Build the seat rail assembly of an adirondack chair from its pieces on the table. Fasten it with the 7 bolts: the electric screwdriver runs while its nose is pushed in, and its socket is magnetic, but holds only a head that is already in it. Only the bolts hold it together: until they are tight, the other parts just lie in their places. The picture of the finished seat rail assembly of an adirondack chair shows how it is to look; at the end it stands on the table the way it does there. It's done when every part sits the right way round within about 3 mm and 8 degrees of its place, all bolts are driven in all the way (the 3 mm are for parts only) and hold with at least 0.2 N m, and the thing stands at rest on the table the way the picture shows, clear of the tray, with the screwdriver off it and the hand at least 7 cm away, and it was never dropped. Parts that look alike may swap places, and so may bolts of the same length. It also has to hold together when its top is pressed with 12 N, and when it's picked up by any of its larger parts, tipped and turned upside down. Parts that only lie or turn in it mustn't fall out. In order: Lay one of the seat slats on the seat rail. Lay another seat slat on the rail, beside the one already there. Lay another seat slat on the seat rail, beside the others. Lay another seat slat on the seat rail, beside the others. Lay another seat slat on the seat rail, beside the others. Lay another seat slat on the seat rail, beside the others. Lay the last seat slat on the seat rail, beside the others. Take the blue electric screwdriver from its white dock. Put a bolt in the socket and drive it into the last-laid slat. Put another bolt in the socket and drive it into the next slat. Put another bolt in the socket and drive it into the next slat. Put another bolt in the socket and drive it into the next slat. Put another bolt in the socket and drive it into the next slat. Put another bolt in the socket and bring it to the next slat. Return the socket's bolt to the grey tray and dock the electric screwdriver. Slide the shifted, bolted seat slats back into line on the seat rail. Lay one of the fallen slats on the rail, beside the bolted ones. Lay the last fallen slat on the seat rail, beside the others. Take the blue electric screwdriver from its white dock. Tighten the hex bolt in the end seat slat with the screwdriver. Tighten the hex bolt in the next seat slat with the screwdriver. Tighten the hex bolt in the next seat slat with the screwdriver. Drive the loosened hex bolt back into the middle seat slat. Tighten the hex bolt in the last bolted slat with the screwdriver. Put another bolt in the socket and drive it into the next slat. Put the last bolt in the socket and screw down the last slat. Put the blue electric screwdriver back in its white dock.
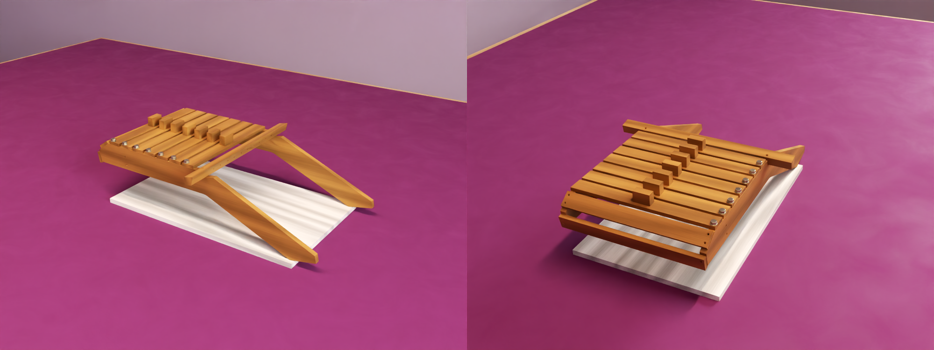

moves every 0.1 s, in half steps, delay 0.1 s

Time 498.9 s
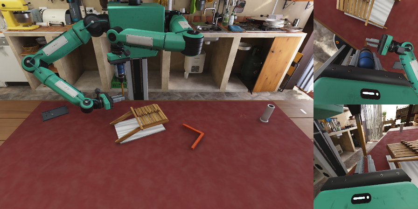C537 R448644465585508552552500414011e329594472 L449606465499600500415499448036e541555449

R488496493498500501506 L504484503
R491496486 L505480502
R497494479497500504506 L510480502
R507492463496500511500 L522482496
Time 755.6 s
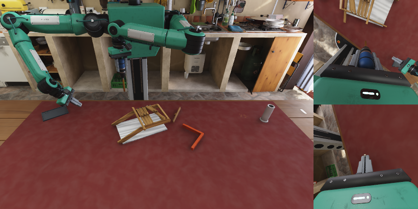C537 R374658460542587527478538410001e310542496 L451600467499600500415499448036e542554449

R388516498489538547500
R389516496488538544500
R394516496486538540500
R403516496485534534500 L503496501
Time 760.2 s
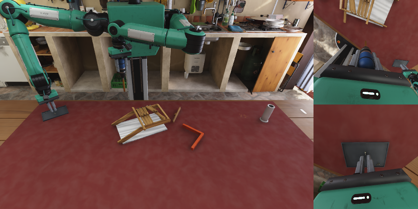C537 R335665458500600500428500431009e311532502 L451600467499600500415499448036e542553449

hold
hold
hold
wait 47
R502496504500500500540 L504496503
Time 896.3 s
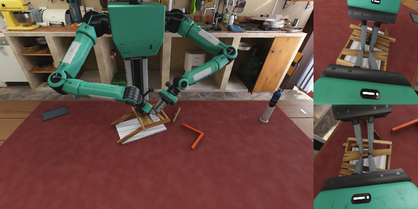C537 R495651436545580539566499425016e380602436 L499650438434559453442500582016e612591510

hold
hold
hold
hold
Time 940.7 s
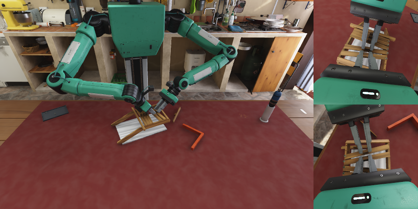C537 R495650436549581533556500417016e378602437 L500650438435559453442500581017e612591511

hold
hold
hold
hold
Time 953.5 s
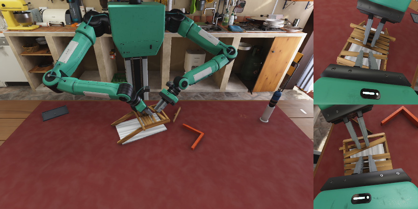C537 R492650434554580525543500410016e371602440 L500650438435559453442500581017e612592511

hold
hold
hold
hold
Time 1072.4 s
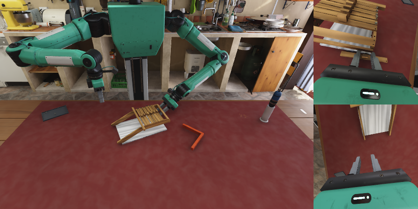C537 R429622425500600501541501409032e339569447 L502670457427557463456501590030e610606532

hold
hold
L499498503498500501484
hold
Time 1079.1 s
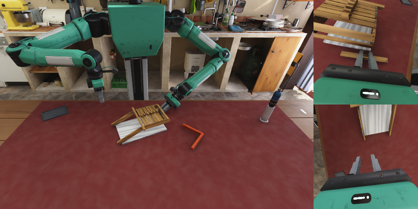C537 R429622425500600501541501409032e339569447 L508668459427557463455501589017e614601535

L532472507
L527458496500502500500
L520442486
L511432477499502498500e514466487
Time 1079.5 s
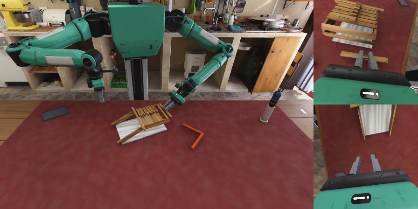C537 R429622425499600501541501409032e339569447 L514659458426557464456501590017e619593536

L508434470499504498500
L503440465
L500444462500502500500
L485458460500502500500
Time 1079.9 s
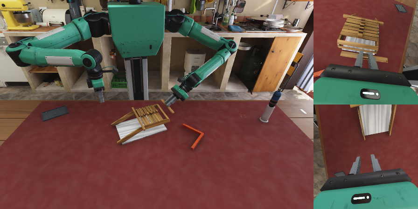C537 R429622425499600501541501409032e339569447 L515646451426558465458502591017e620588532

L469474459
L459488460
L457498465499500498500
L463506474
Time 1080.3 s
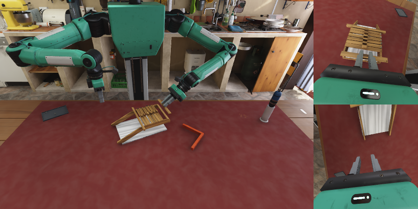C537 R429622425499600501541501409032e339569447 L508643442426558466459501591017e616592522

L476514483
L487516491
L495510498
L498504501
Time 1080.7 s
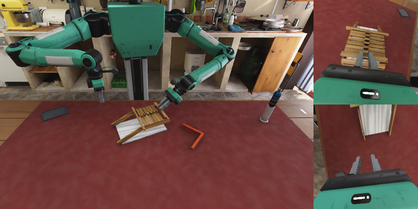C537 R429622425500600501541501409032e339569447 L504646440426558466459502591017e613596519

L499502503
hold
L499500503
hold
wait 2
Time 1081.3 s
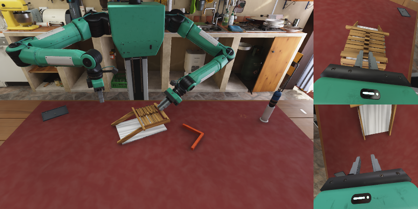C537 R429622425500600501541501409032e339569447 L504647440426558465459502591017e613596519

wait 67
L499502503
L499506503501500502500
L499510503
L499512503503500501500
L500510500
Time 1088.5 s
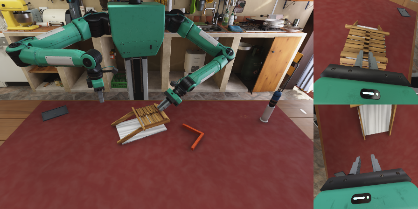C537 R429622425500600501541501409032e339569447 L504649440426558466459501591017e612597519

L501506502
L501502502
hold
hold
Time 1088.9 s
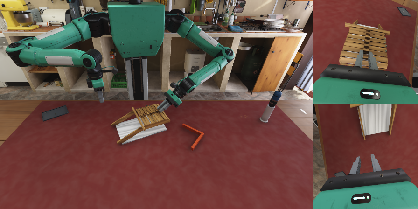C537 R429622425500600501541501409032e339569447 L504650440426558466459500591017e612597519

hold
hold
hold
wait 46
L499502503500500500515
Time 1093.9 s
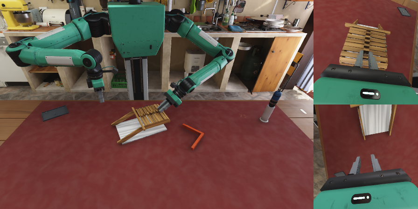C537 R429622425500600501541501409032e339569447 L504650439426558466459500591017e612597519

hold
hold
hold
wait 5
L502494504
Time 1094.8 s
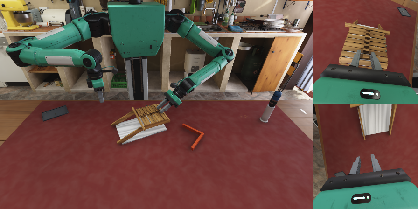C537 R429622425500600501541501409032e339569447 L504650440426558466459500591032e612597519

L502486504
L507472501502500499500e508480494
L514462502501500497500
L535458503502500495500
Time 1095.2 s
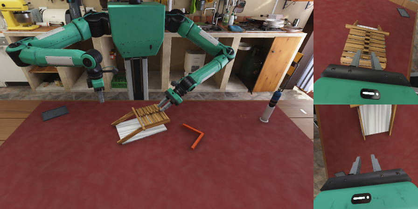C537 R429622425500600501541501409032e339569447 L505645440426559467459500591032e614594519

L554462505503500492500
L577466503506500488500
L591474500506500486500
L602478500506500484500
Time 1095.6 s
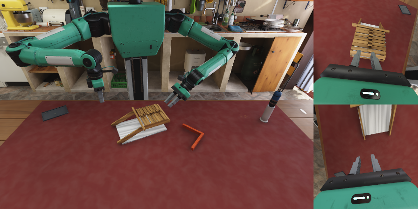C537 R429622425500600501541501409032e339569447 L521638440431566469458500591032e620584525

L603480501507502483500
L605482505508500485500
L605486510508500485528
L608486512507500483500
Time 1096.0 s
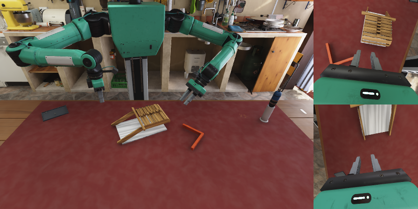C537 R429622425500600501541501409032e339569447 L543635441439575472458500591044e625575533

L609482510507500483500e513460531
L607482506507500483500
L606484502507500483500
L600484505507500483500
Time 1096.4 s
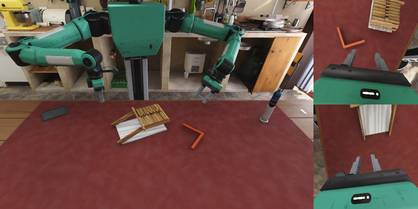C537 R429622425499600500541501409032e339569447 L566632442449583477458500591060e627568540

L603482506507500483500
L604482508507500483500
L604482508507500483500
L605480507507500483500
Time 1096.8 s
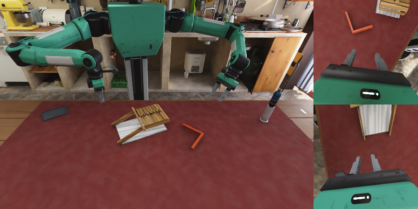C537 R429622425499600500541501409032e339569447 L589628443459589481458500591060e628564544

L605478505507500483500
L605478505507500483500
L603476506507500483500
L605476505507500483500e501486488
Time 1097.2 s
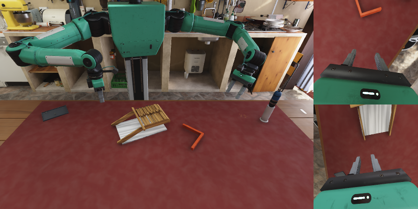C537 R429622425499600500541501409032e339569447 L611624444470594486459500591060e628561544

L605478507507500483500
L607478506507500483500
L606478504507500483500
L606476502507500481500
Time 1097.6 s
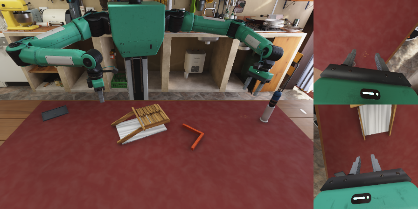C537 R429622425499600500541501409032e339569447 L635620445481598492459500591060e628559541

L608478503507500481500
L610480502507500483500
L606486502507500483500
L589488499506500484500
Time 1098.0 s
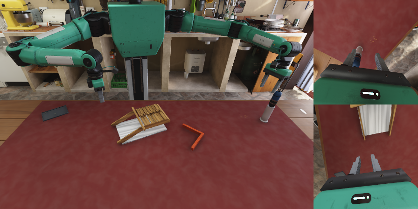C537 R429622425499600500541501409032e339569447 L658616445492600497459500591060e628559534

L571488499505500487500
L549488501504500489500
L531492505503500492500
L514494502
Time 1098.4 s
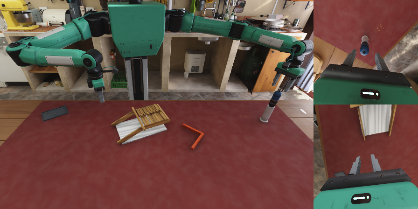C537 R429622425499600500541501409032e339569447 L670614445499600500458500591060e627559529

hold
hold
hold
hold
hold
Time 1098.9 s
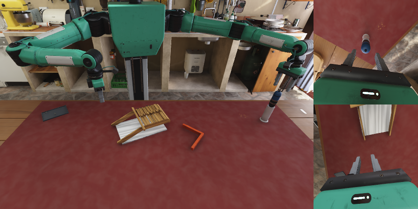C537 R429622425499600500541501409032e339569447 L671614445500600500458500591060e627559528

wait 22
L497498504
L495508504499500498500
L494520505
L494534505
L494546505
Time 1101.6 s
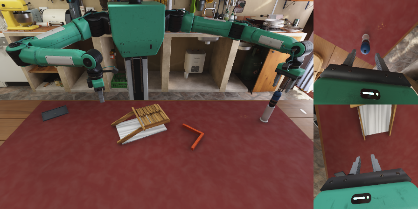C537 R429622425499600500541501409032e339569447 L670617446501600500458501591060e627560530

L495554504
L498554501
L500550500
L499546503
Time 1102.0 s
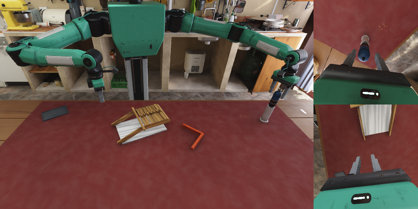C537 R429622425499600500541501409032e339569447 L670629446501600500459500591060e626564529

L499536503
L498524501
L497510499
L496502500
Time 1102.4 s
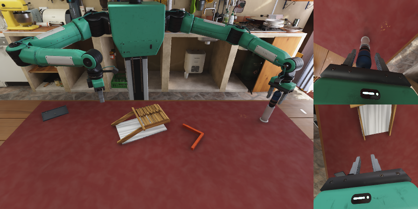C537 R429622425499600500541501409032e339569447 L670636446501600500459501591060e626566528

L496498502
hold
L497496504500500500479
hold
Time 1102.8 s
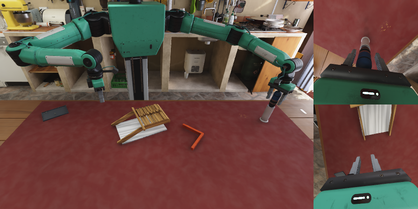C537 R429622425499600500541501409032e339569447 L670637446501600500459501591060e626566528

L498498501
hold
hold
L497496504
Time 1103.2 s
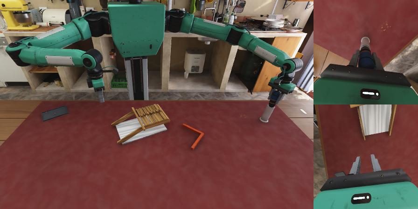C537 R429622425499600501541501409032e339569447 L670637446501600500459501591039e626566528

L497498504
hold
L499496503
hold
hold
L496496502
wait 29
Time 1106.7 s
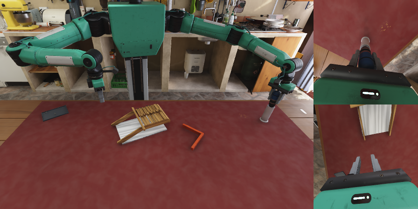C537 R429622425499600501541501409032e339569447 L670637446501600500459501591039e626566528

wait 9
L497496504500500500490
L497496504500500500490
L497496504502500499490
L496496506502500499490
L496496506502500499490
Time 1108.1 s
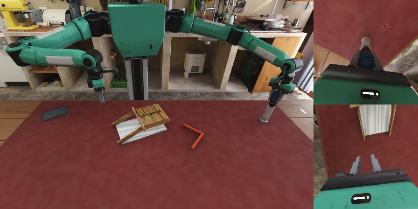C537 R429622425499600501541501409032e339569447 L670637445501600499459501591036e626566528

hold
hold
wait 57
R499500503
R511502504502500495500 L496494506
